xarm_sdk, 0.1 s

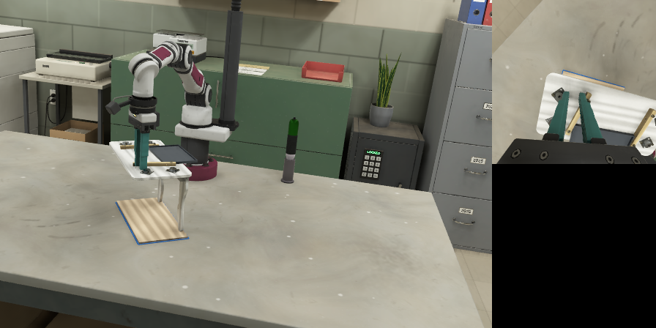R 537 3 207, -1 -1 -100, -70 -72 1, 19. Camera 1778 473 669, -94 -15 -32, -19 98 9
arm.set_servo_cartesian([536.7, 3.2, 207.0, 179.5, 0.1, -44.1])
arm.set_gripper_position(202)

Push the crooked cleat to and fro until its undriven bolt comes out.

arm.set_servo_cartesian([536.6, 2.5, 207.0, 179.5, 0.0, -43.3])
arm.set_gripper_position(298)
